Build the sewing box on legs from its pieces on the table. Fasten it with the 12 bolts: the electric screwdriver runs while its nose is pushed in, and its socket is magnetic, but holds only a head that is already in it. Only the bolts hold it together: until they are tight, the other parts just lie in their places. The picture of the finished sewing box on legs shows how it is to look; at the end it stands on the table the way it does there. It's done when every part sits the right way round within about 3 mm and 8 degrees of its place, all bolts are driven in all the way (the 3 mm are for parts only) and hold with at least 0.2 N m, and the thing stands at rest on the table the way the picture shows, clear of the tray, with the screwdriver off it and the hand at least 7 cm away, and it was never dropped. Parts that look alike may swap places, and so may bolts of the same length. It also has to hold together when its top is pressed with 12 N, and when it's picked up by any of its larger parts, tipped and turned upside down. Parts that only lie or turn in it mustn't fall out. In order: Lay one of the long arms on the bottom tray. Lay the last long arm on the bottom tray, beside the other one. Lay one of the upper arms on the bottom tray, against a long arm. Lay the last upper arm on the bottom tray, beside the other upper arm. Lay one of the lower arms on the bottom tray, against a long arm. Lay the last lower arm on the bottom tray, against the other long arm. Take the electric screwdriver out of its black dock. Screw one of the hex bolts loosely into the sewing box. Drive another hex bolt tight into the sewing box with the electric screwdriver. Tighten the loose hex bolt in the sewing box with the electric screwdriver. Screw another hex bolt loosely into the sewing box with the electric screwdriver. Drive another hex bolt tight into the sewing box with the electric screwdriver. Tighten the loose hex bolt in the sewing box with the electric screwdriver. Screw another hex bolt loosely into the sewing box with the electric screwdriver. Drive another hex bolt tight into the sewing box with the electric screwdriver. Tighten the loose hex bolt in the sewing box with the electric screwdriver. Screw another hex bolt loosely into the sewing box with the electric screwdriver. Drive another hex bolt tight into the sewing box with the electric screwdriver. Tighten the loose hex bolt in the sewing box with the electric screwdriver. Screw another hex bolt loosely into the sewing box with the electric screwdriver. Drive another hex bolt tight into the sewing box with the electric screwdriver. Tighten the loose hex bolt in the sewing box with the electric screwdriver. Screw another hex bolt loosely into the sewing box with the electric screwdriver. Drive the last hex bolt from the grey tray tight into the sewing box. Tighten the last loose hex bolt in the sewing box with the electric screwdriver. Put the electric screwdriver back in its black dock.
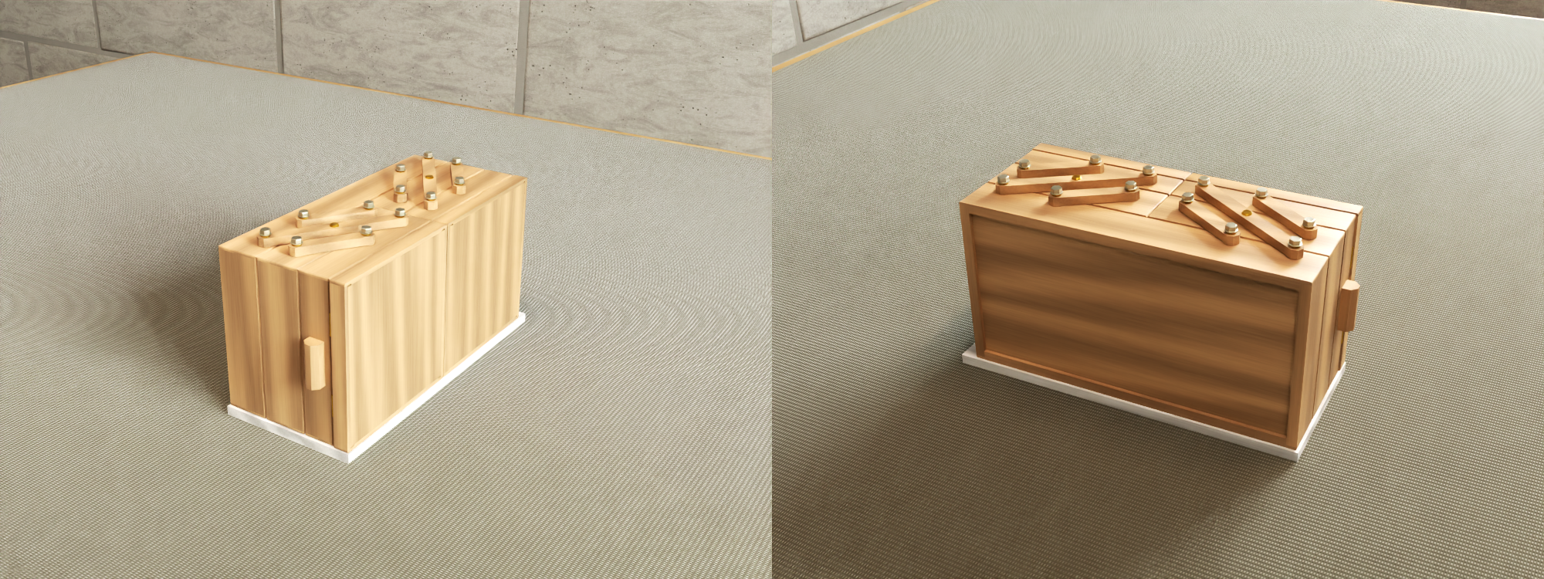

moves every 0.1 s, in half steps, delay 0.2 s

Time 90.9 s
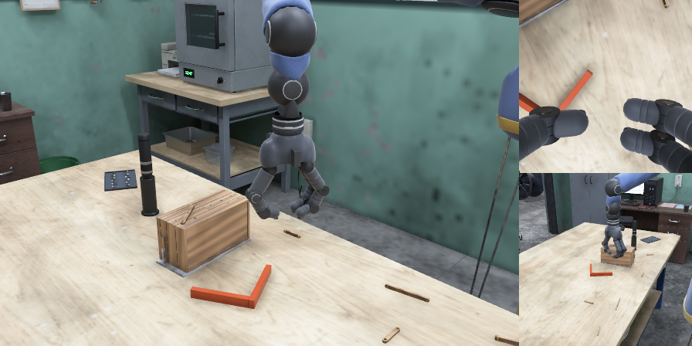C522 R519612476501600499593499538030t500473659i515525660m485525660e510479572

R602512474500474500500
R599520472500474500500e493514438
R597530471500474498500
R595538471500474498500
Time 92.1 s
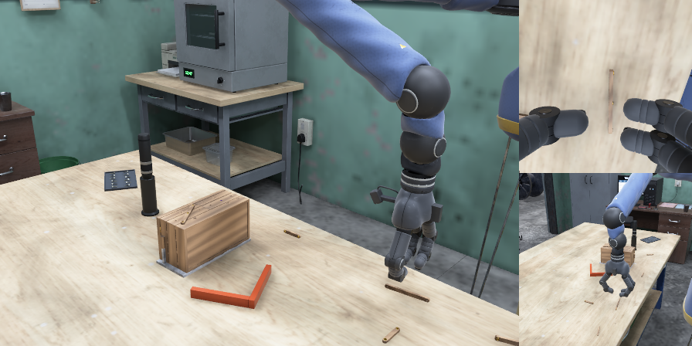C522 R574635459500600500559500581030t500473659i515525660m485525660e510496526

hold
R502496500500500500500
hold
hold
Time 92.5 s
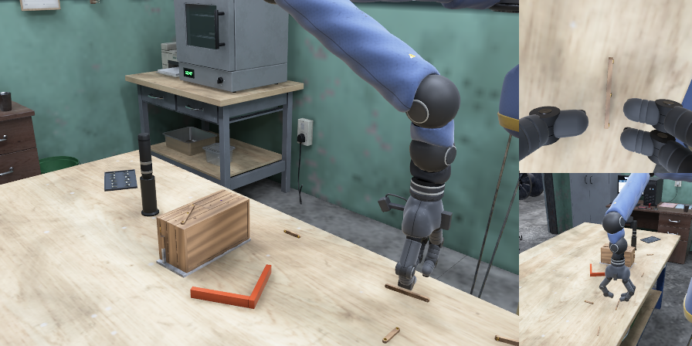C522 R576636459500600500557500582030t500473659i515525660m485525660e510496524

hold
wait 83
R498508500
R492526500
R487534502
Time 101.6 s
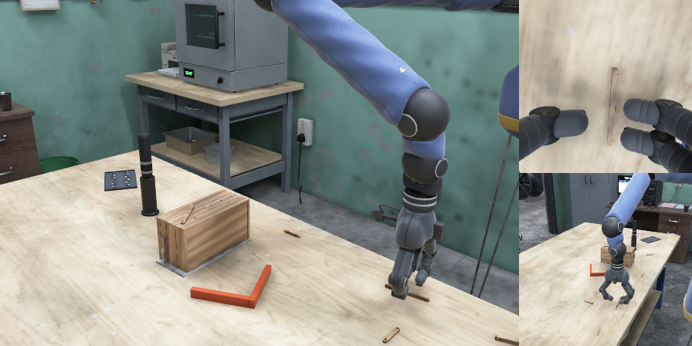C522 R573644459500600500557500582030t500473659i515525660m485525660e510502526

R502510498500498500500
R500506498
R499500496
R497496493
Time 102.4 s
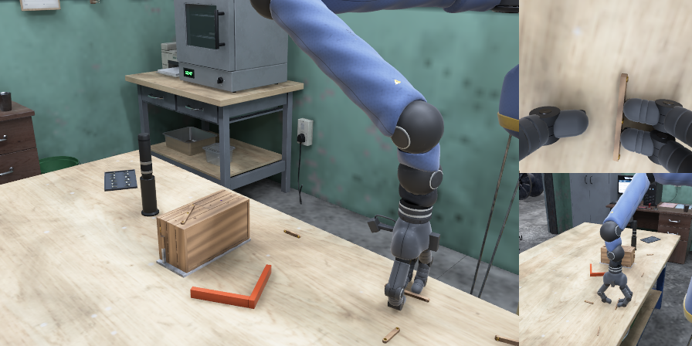C522 R571647457500600500556500583030t500473659i515525660m485525660e510504525

R497494493
R499490496
R502484498
R508476501
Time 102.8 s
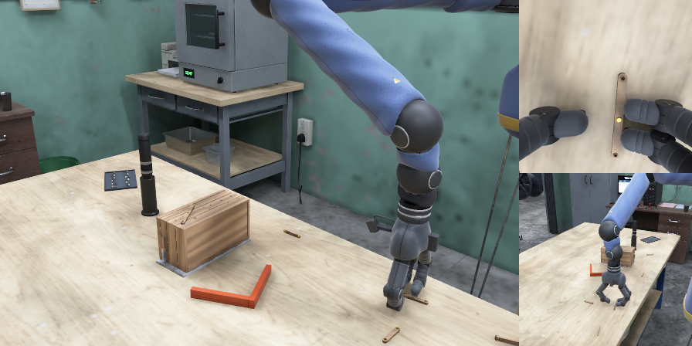C522 R570646456500600500556500583030t500473659i515525660m485525660e510503525

R516468503e500478502
R522464504
R524464504
R520476504
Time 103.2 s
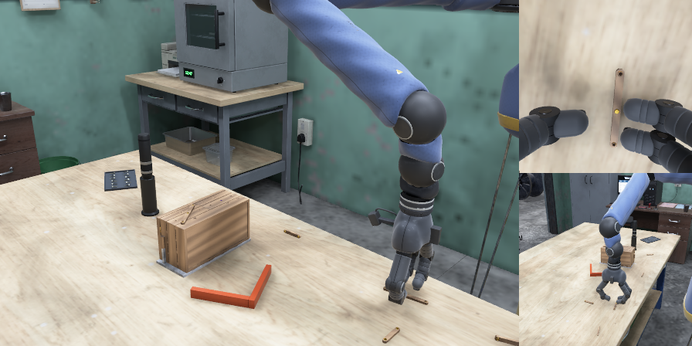C522 R573640457500600500556500583030t500473659i515525660m485525660e510499524

R508486501
R504496501
hold
hold
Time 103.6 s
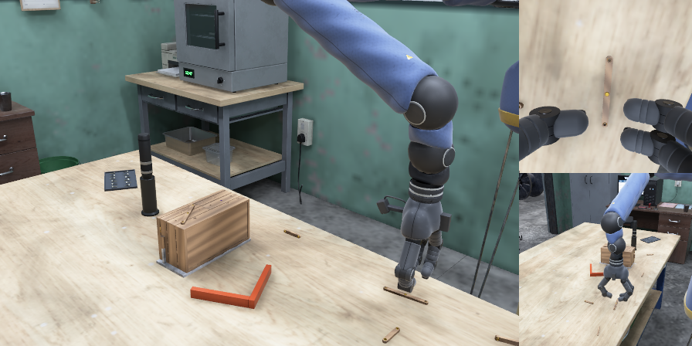C522 R575637457500600500556500583030t500473659i515525660m485525660e510497524

hold
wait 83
R500506502t500506500i500495500m500495500
R493524507502500498500
R490534508505500497500i500495500m500495500
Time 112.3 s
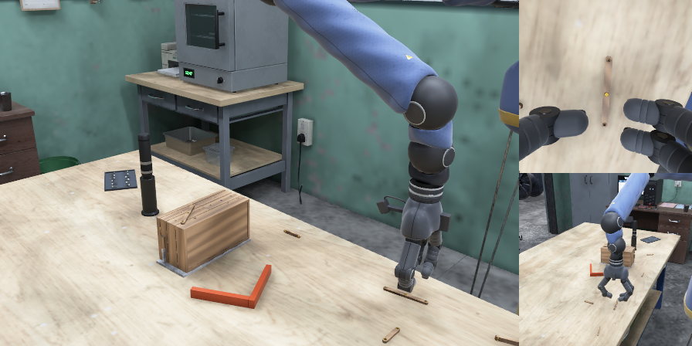C522 R575638457500600500556499583025t500475659i515523660m485523660e510498524

R490532508t500503500i500495500m500495500
R495524505t500502500
R500518502t500503500
R504514499t500500499
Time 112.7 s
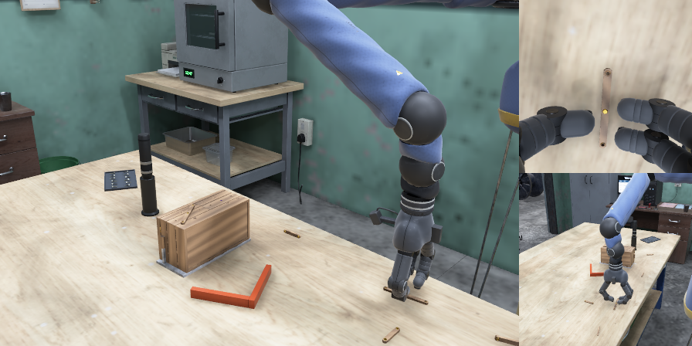C522 R572644459502600502556497583016t500479659i515518660m485518660e510503526

R504508499t500502498i500497499m500497499
R502502498t500502499i500497499m500497499
Rt500502499i500497499m500497499
R502498500t500500501i500501500m500501500
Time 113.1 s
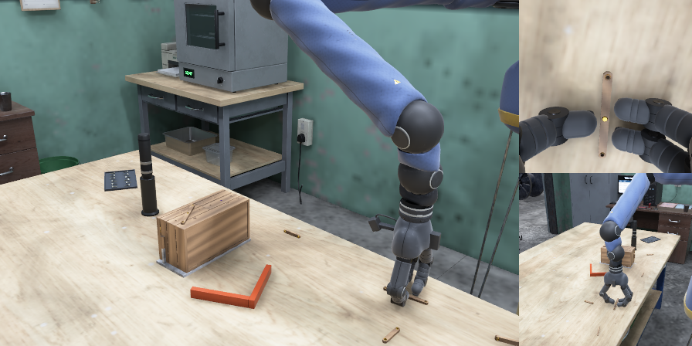C522 R573647459502600502556497583012t500481657i515516659m485516660e510505525

Ri500502501m500502501
hold
R502498498502500500500
hold
hold
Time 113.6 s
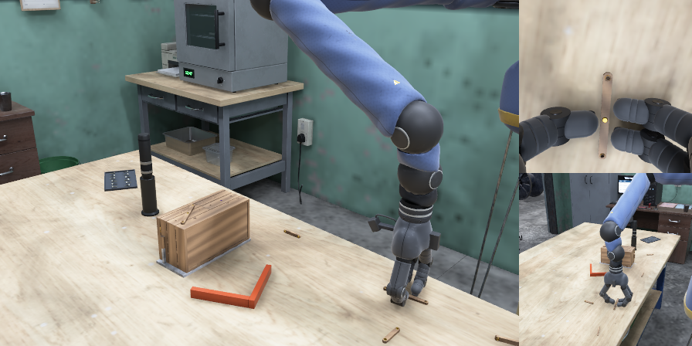C522 R573647459502600502556497583012t500482658i515517660m485517660e510505525

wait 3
Rt500505500i500495500m500495500
hold
Rt500505500i500495500m500495500
Rt500504500i500495500m500495500
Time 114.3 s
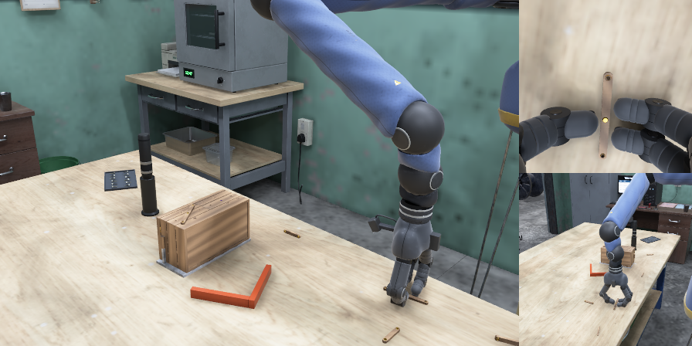C522 R573647459502600503556497583008t500484658i515515660m485515660e510505525

Ri500495500m500495500
Rt500499500i500499500m500499500
Rt500501498i500499498m500499498
Rt500502498i500498498m500498498
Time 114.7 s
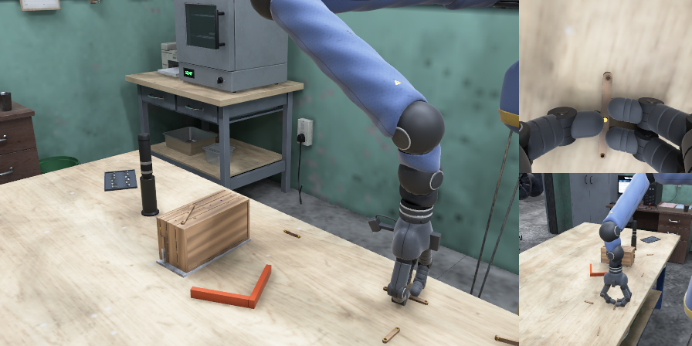C522 R573647459502600503556497583001t500487659i515511661m485511661e510505525

Ri500499499
Rt500504498i500497499m500497499
hold
hold
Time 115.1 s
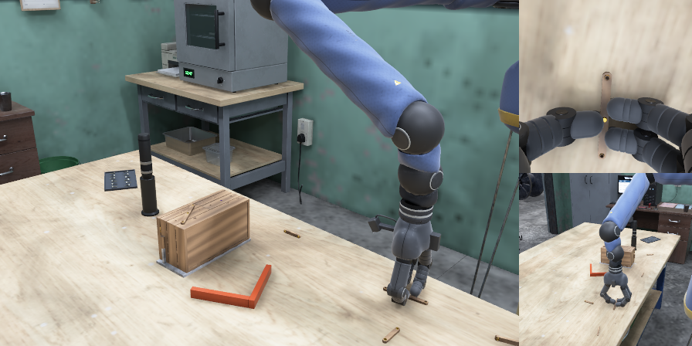C522 R573647459502600503556497582001t500487658i515510660m485510660e510505525

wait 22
R502496500
R502488500
R500478500
R489468506500496500500e496472522
R472458517500490500500
R456448526500486500500
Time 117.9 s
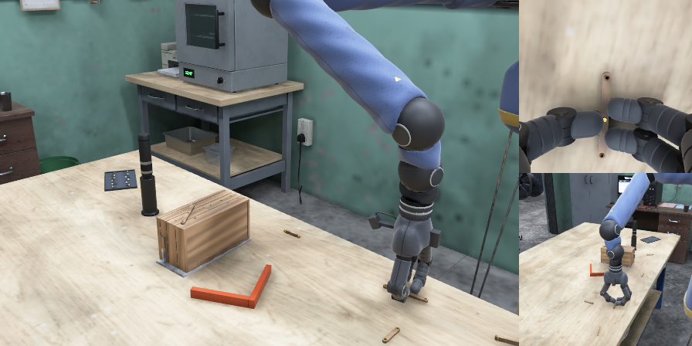C522 R571643460502600503555497583001t500487658i515510660m485510660e510501527

R445444532500482500500
R435436535500478500500
R432438538500478500500e497442581
R429446540500478500500
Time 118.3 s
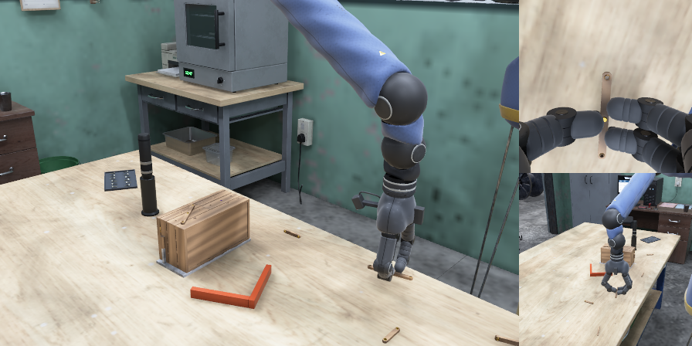C522 R559631466501600502544497590001t500487658i515510660m485510660e508490541

R427452541502478500500
R422460544502478500500
R420468546502480500500e506504597
R418474548500480500500
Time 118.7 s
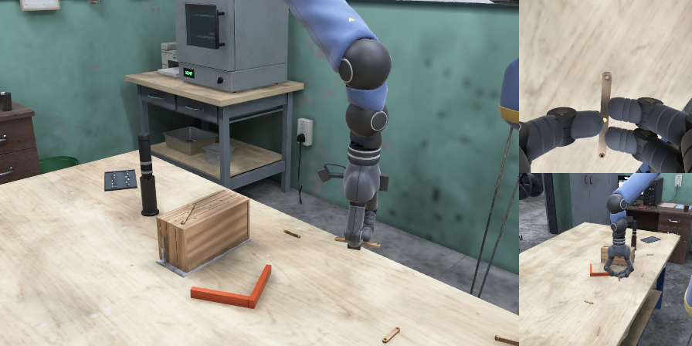C522 R545622474501600503530497595001t500487658i515510660m485510660e508480560

R417480550500478500500m500498499
R416480547502478502500
R418484548502480502500
R420484546502480502500
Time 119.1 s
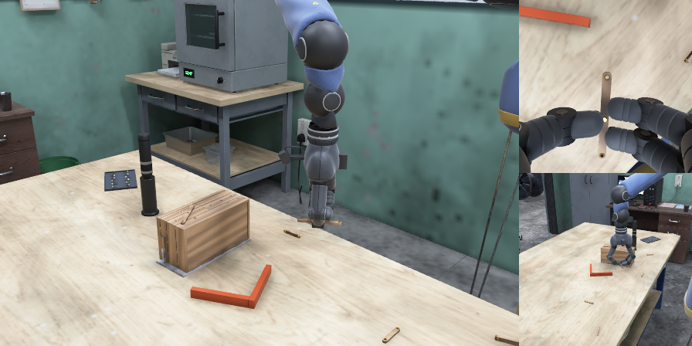C522 R526617485501600502514497599001t500487658i515510660m485510660e510480578

R420484546500480502500e513490549
R418484548500480502500
R415484549502478500500
R415484549502478500500
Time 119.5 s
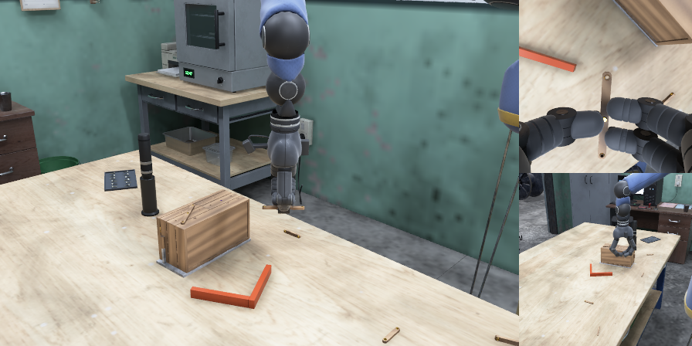C522 R505614497500600503497497600001t500487658i515510660m485510660e513478590

R416484547500480502500e512494533
R420486548500480502500
R424484545502480502500e507514528
R443496534502486502500e502528521
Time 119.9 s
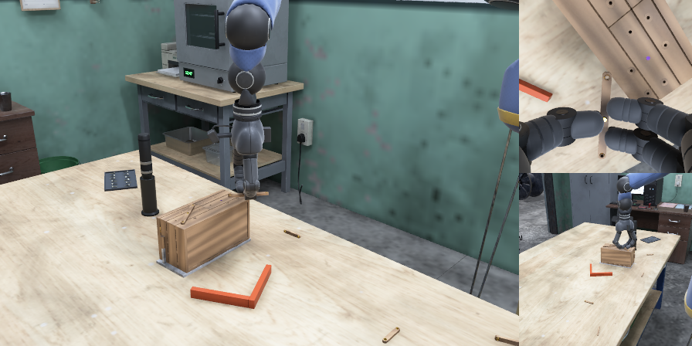C522 R489611506500600503482497598001t500487658i515510660m485510660e516477598

R466512520502492502500
R486514508
R498504500
hold
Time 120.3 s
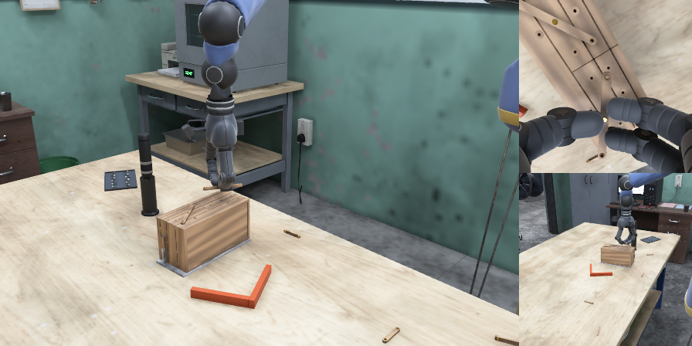C522 R477612513500600503473497596001t500487658i515510660m485510660e516480600

hold
R504496501
hold
hold
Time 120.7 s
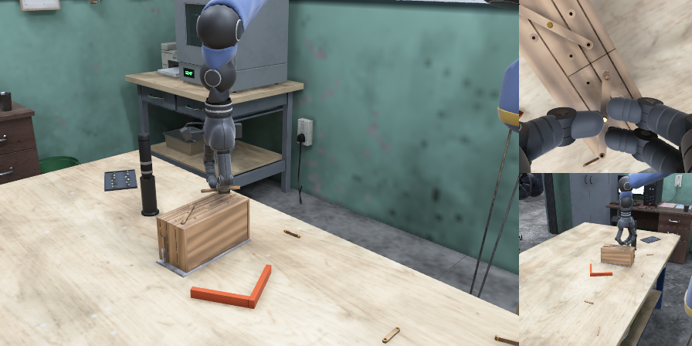C522 R477613513499600504473496596001t500487658i515510660m485510660e516480600

hold
hold
Ri500498499
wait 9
Rt500504497
hold
hold
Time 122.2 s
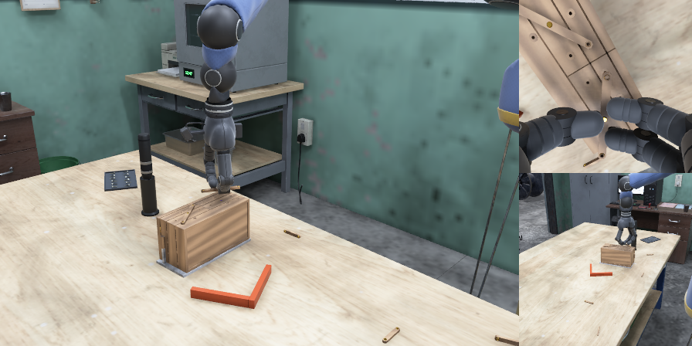C522 R477613513499600504473496596001t500487658i515510660m485510660e516480600

hold
hold
hold
hold
hold
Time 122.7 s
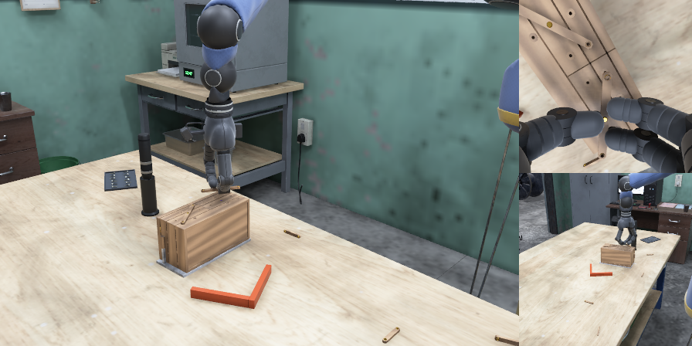C522 R477613513499600504473496596001t500487658i515511660m485511660e516480600

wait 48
Ri500497499
hold
hold
hold
hold
hold
hold
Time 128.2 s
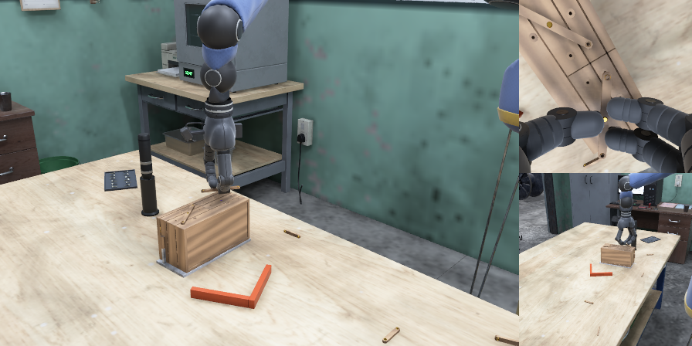C522 R477613513499600504473496596001t500487658i515510660m485511660e516480600

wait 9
R502502498t500504498
R502510498500498500500
R504516499
R504514501
R502512500
R502512500
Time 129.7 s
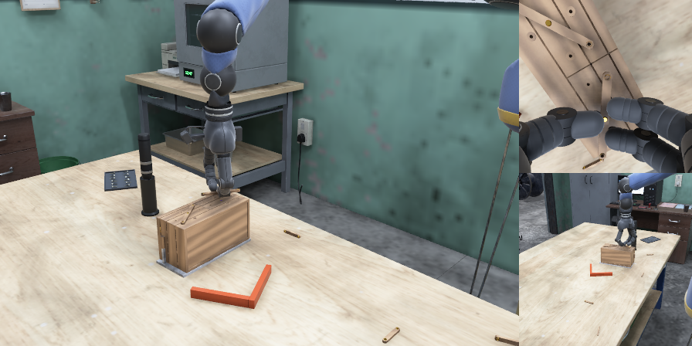C522 R477616513499600504472496596001t500487658i515510660m485511660e516482600

R502508500
hold
hold
R504496499
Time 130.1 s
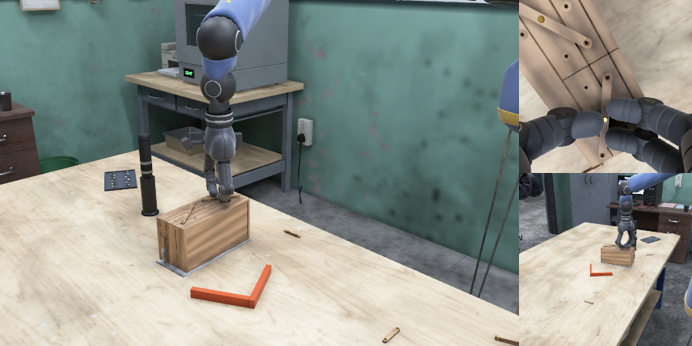C522 R477618513499600504472496596001t500487658i515511660m485511660e516483599

hold
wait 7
Ri500497498
hold
hold
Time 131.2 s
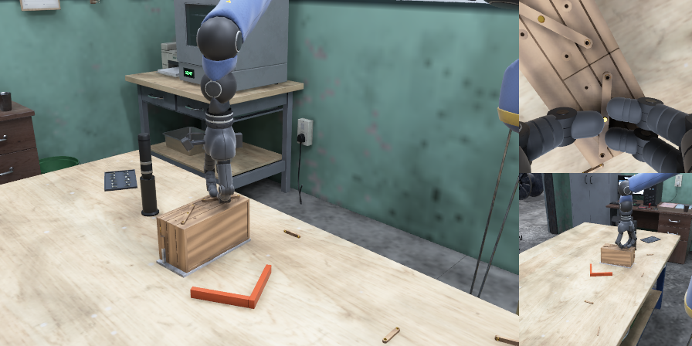C522 R477618513499600503472496596001t500487658i515510660m485511660e516483599

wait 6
R502498498
R502500498
R504502501
R504502501
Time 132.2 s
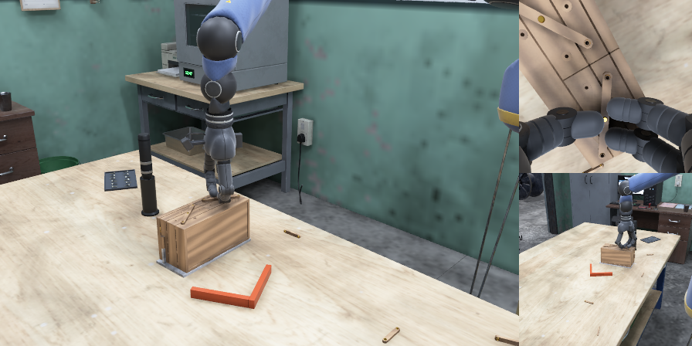C522 R477619513499600503472496596001t500487658i515510660m485511660e515483599

R504502501
R502496500m500498500
hold
hold
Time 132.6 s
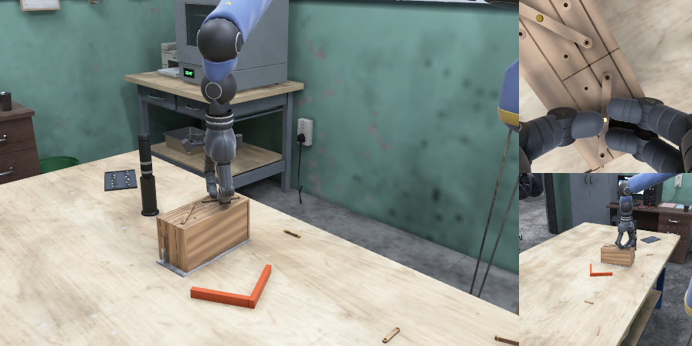C522 R477619513499600503472496596001t500487658i515511660m485511660e515484599

hold
hold
hold
hold
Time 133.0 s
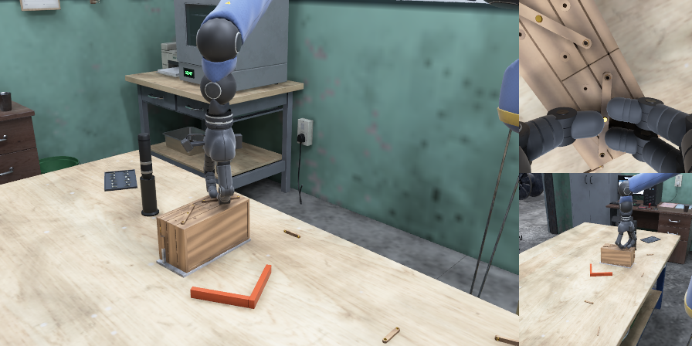C522 R477619513499600504472496596001t500487658i515511660m485511660e515484599

hold
hold
Rm500498499
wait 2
Rt500502498i500498499
Rt500501500i500499500m500499500
Rt500499500i500501500m500501500
Rt500498500i500503500m500503500
hold
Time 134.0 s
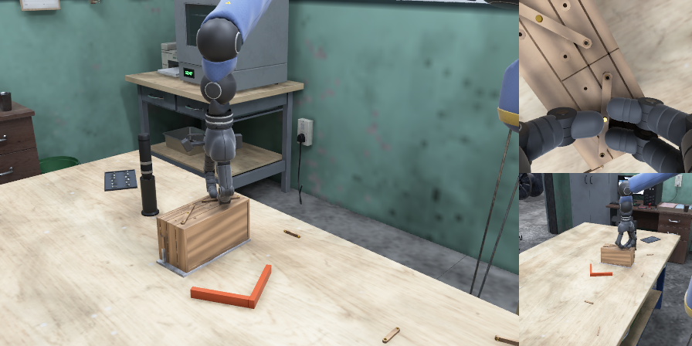C522 R477619513499600504472496596001t500487658i515510660m485510660e515484599

hold
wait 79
R502494498t500496500i500504500m500504500
R502484500500502500500t500488502i500512500m500512500
R501474504500504500500t500488501
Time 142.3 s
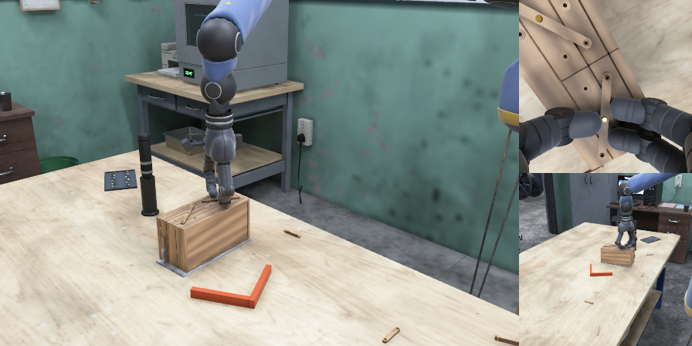C522 R477619513499600504472496596006t500485658i515513660m485513660e515484599

R497476514500514502500
R493482525500524502500t500497499
R491486535500530500500
R489488539500534500500
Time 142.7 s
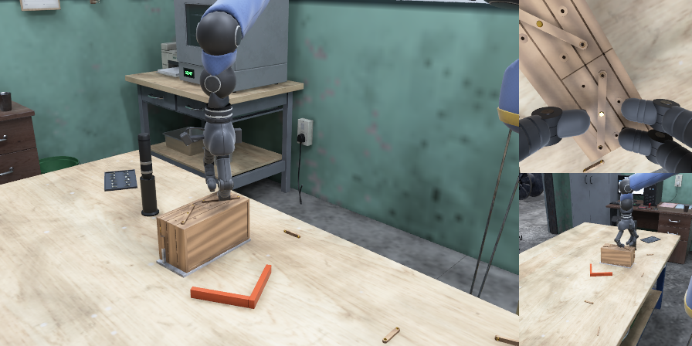C522 R476615515499600503480497598029t500473659i515525660m485525660e517483603

R486490540500536502500
R487490538500536502500
R489490539500536500500
R489492537500536500500e512504525
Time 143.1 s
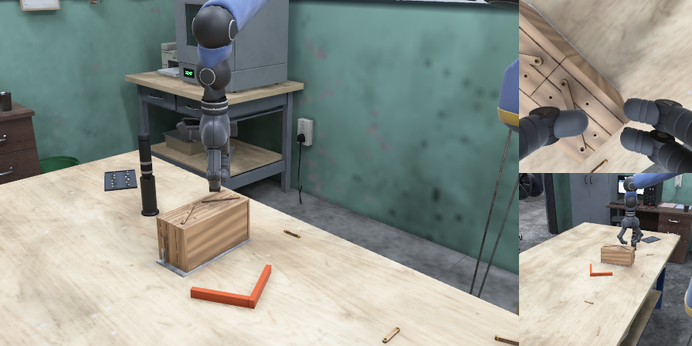C522 R473613524499600503506497600030t500473659i515525660m485525661e520484611

R489494539500536502500
R486494540500536502500
R486494540500536502500
R488496541500536500500
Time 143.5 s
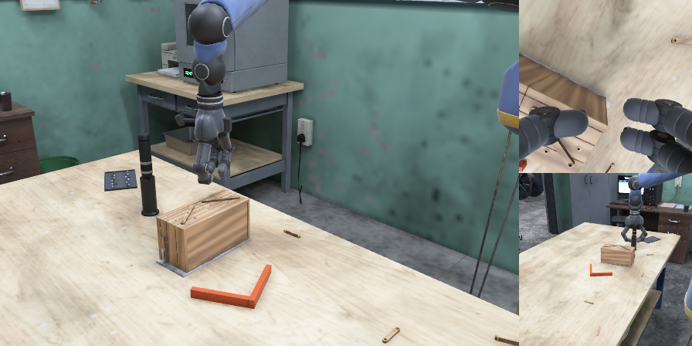C522 R469612533499600502536498593030t500473659i515525660m485525661e523485617

R489496539500536500500
R488498541500536502500e510506520
R489500539500536502500
R489502537500536500500
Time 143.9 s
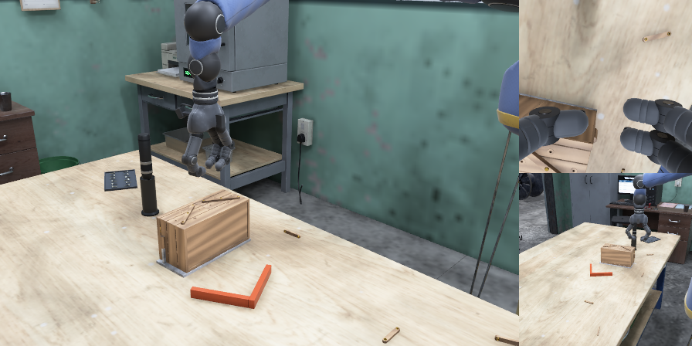C522 R467612541500600502557499582030t500473659i515525660m485525661e526487623

R491508537500536500500
R490510533500536502500
R490512531500536502500
R493514529500536502500
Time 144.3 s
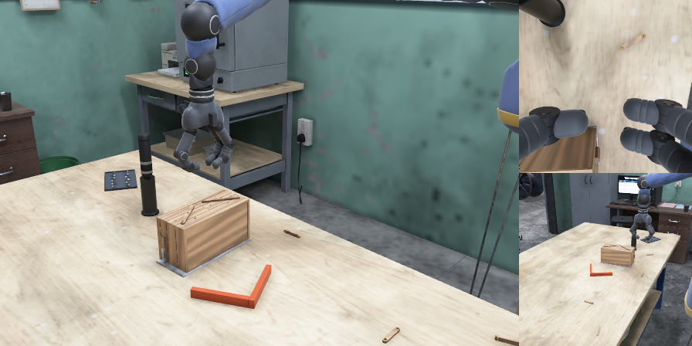C522 R463615550500600501580499560030t500473659i515525660m485525661e528489627

R493518527500536500500
R493522525500536500500e500510502
R493524525500536502500
R496528524500536502500
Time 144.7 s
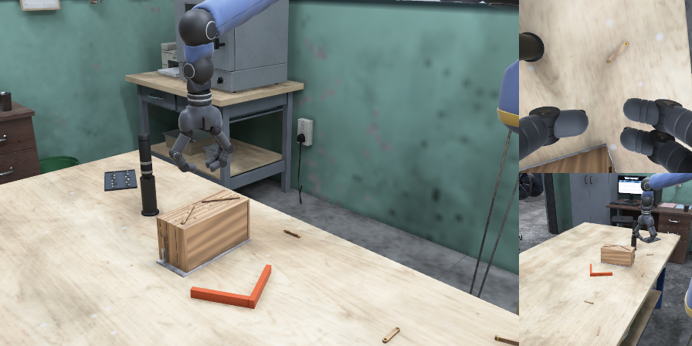C522 R461619557500600501593499536030t500473659i515525660m485525661e530492629

R496530522500536502500
R494530521498536502500
R494532519498536500500
R496534520500536500500
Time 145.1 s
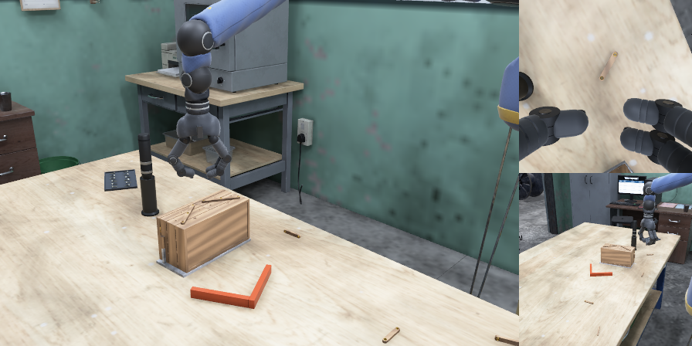C522 R460625561500600501599500513030t500473659i515525660m485525661e530495631

R497532518500534502500
R497528518500532502500
R497522516500526500500e495508493
R498514510500518500500
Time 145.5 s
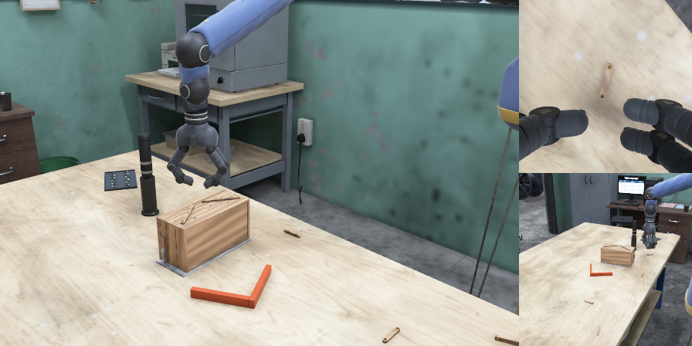C522 R458633565500600500599500486030t500473659i515525660m485525661e530499631

hold
R502496502500502502500
R504498501
R504498501500500500500
